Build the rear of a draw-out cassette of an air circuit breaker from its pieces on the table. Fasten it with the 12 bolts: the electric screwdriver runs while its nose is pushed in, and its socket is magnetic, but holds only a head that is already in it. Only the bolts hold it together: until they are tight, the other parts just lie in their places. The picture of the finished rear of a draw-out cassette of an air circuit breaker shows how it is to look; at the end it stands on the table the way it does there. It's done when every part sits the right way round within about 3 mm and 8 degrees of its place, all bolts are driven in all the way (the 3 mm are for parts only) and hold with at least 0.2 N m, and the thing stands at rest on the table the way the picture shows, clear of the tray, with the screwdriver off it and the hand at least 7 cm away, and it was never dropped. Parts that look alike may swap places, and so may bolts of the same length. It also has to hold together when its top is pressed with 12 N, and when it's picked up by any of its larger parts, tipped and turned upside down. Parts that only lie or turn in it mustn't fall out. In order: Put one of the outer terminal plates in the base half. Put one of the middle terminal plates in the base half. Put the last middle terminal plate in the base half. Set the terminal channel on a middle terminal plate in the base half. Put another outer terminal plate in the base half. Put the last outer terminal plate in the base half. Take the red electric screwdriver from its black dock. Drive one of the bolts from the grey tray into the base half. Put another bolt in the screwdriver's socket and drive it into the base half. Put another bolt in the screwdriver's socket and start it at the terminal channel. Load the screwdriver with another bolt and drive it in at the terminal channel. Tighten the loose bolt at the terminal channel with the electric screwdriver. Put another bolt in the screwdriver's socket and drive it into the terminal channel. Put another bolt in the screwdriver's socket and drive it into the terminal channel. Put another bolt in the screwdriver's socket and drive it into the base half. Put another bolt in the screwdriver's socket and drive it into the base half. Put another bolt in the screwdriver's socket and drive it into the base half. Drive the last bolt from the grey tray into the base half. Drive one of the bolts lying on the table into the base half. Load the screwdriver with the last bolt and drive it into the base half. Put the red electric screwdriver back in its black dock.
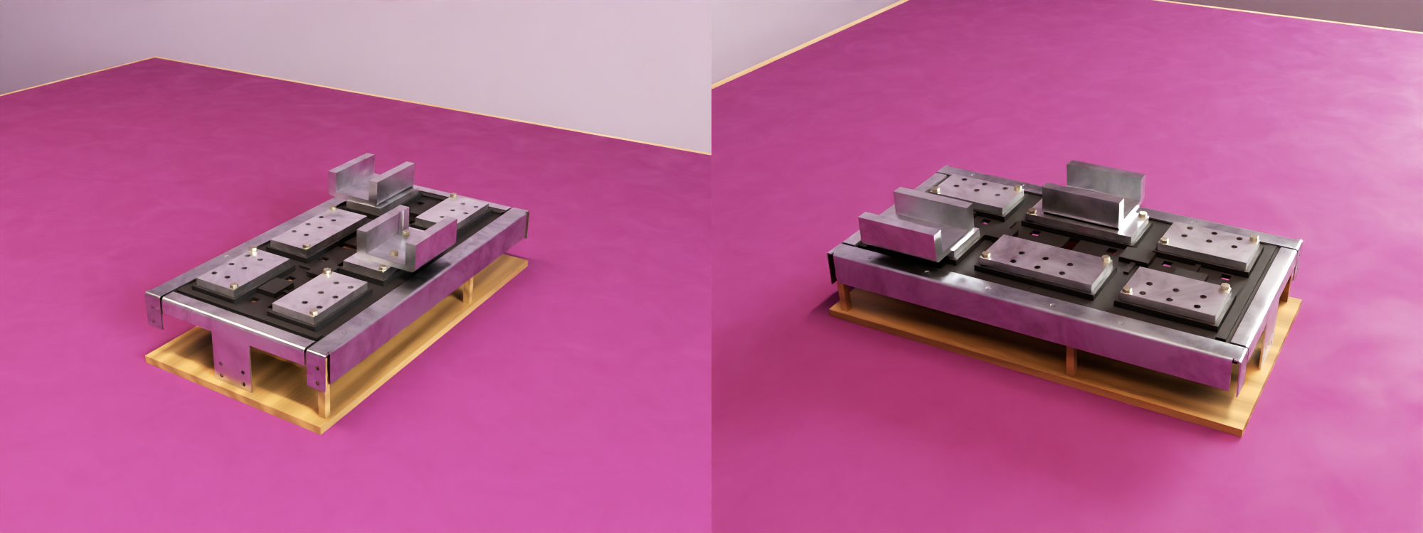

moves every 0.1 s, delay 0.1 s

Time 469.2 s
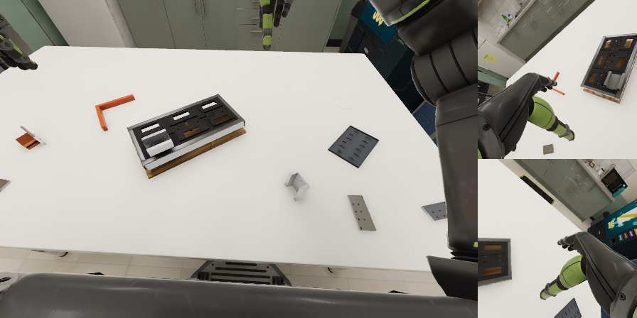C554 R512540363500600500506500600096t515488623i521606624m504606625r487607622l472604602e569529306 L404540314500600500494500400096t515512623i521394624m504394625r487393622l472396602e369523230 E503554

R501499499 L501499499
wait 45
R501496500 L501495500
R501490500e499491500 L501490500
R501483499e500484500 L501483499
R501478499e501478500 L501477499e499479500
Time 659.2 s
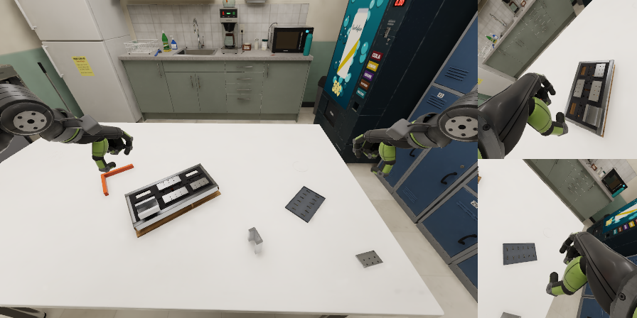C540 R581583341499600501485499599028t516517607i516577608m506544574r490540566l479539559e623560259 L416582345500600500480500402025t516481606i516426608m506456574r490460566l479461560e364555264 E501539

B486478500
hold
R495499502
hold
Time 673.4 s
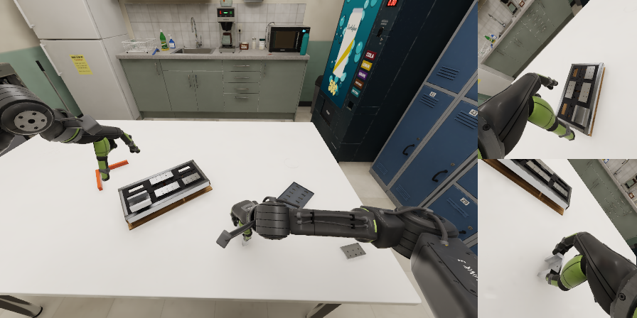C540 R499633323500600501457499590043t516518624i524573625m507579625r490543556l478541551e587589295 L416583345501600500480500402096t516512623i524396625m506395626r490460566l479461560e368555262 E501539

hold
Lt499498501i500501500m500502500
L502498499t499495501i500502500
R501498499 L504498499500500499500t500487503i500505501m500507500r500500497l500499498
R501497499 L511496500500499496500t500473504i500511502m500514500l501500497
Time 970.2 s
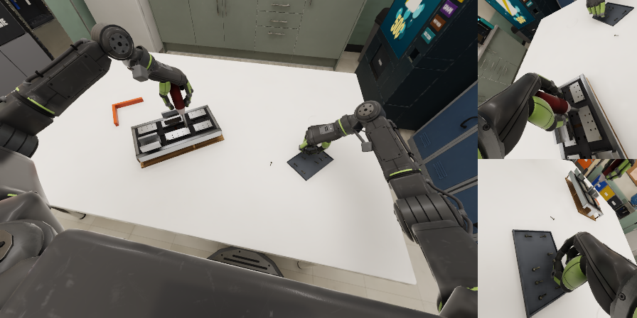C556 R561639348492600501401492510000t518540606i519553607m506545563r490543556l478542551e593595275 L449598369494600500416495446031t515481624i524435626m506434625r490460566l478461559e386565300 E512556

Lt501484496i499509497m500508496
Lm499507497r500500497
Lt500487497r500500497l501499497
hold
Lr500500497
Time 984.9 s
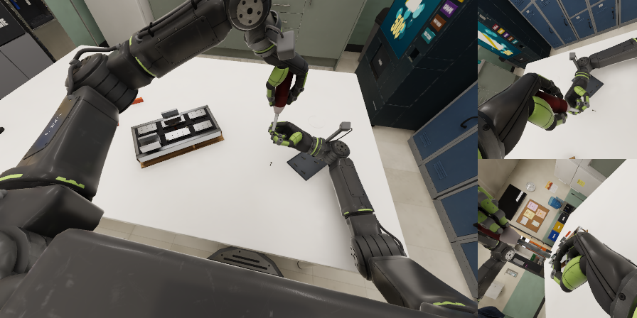C556 R520606340409481463462500593000t518540606i519553607m506545563r490543556l478542551e574618260 L523573342496600500407496464027t515477624i523436625m506434624r490457557l478458551e433553325 E512556

hold
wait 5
R500498500500500499500 Lt501486497
R501496501t500504497
R501494501500500498500
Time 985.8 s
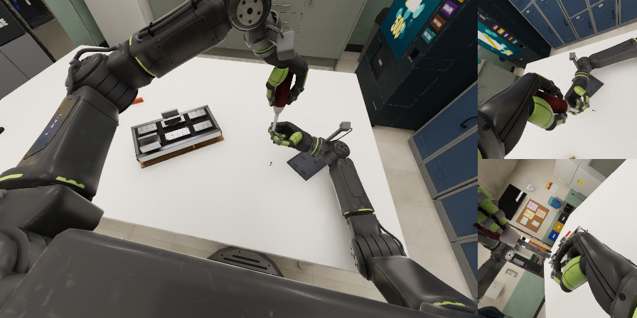C556 R520606341409481463462500593000t518540606i519553607m506545563r490543556l478542551e575618260 L523573342496600500407496464027t515477624i523436625m506434624r490457557l478458551e433553325 E512556

R501494501
R501496500500500498500
R501497499
R500497499500500500500
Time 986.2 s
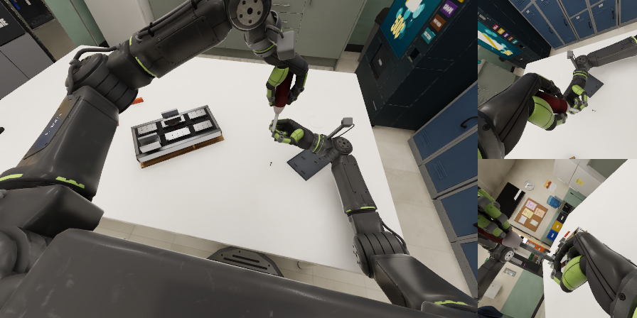C556 R521604341409483463462501593000t518540605i519553607m506545563r490543556l478542551e576617261 L523573342496600500407496464027t515477624i523436625m506434624r490457557l478458551e433553325 E512556

R499498500
hold
R499498498
hold
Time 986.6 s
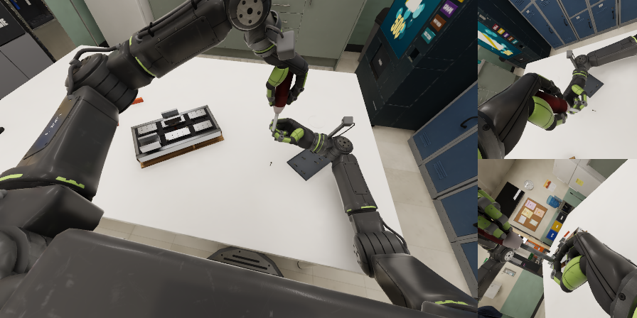C556 R521604342409483463462501593000t518540605i519553607m506545563r490543556l478542551e576617261 L523573342496600500407496464027t515477624i523436625m506434624r490457557l478458551e433553325 E512556

R501498498
R501498499
R501498500
R500498500
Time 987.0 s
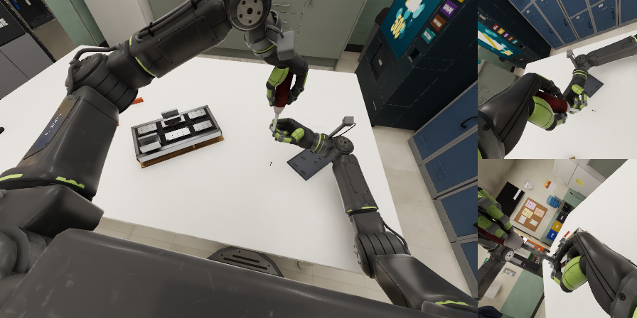C556 R521603341409483463462501593000t518540605i519553607m506545563r490543556l478542551e576617261 L523573342496600500407496464027t515477624i523436625m506434624r490457557l478458551e433553325 E512556

R499498500
R498497499
R498497498
R499497497
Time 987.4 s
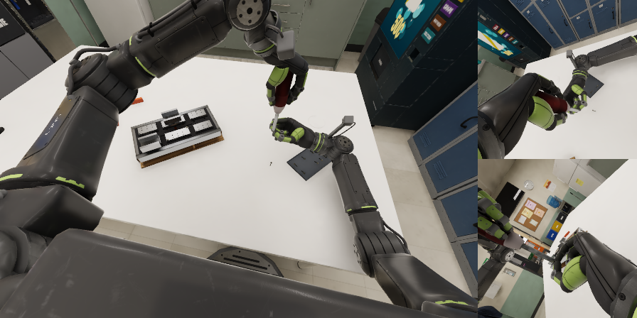C556 R521603342409483463462501593000t518540605i519553607m506545563r490543556l478542551e576617261 L523573342496600500407496464027t515477624i523436625m506434624r490457557l478458551e433553325 E512556

R500497497
hold
R500498499
R500499500 Lt500486497
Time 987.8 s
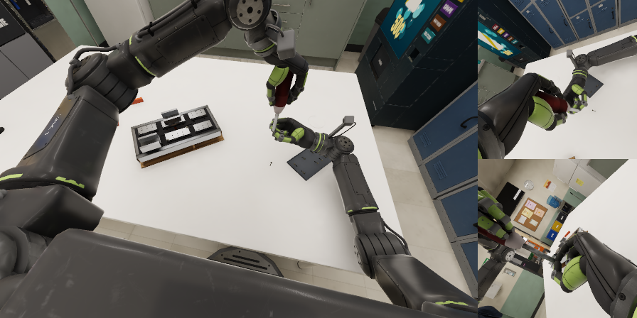C556 R521602341409483463462501593000t517540605i519553607m506545563r490543556l478542551e576617261 L523573341496600500407496464027t515477624i523436625m506435624r490457557l478458551e433553325 E512556

R499500500
R499502499
R500503499
hold
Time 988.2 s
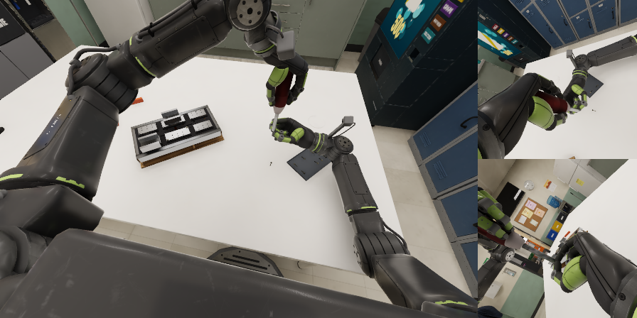C556 R520603341409483463462501593000t518540605i519553607m506545563r490543556l478542551e576617261 L523573342496600500407496464027t515477624i523436625m506434624r490457557l478458551e433553325 E512556

hold
hold
hold
hold
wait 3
